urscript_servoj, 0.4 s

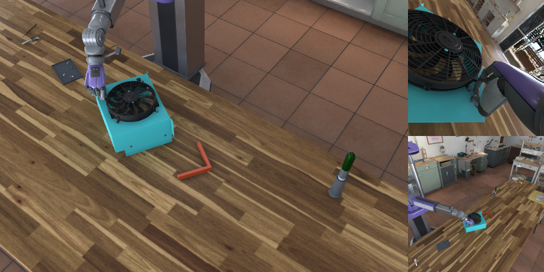R joints -25 85 175 10 -49 -17, 718 362 134, 0 0 -100, 78 62 0, 0, tips 18 42 103, 20 52 102, 7 32 71, -8 28 65, -17 31 57. Torso joints 650. Base. Camera 1449 1380 1344, -51 -37 -77, -59 81 0
servoj([-0.4437, 1.4867, 0.175, 0.1797, -0.8607, -0.3002])
rq_move(255)
set_thumb([0.018, 0.042, 0.103])
set_index([0.020, 0.052, 0.102])
set_middle([0.007, 0.032, 0.071])
set_ring([-0.008, 0.028, 0.065])
set_little([-0.017, 0.031, 0.057])
set_torso([0.650])
set_base([0.000, 0.000, 0.0000])

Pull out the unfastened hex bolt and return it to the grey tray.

servoj([-0.4426, 1.4907, 0.175, 0.1792, -0.8648, -0.3007])
set_thumb([0.018, 0.045, 0.101])
set_index([0.021, 0.049, 0.100])
set_middle([0.007, 0.032, 0.070])
set_ring([-0.008, 0.029, 0.063])
set_little([-0.016, 0.031, 0.057])
set_base([0.000, 0.000, -0.0002])
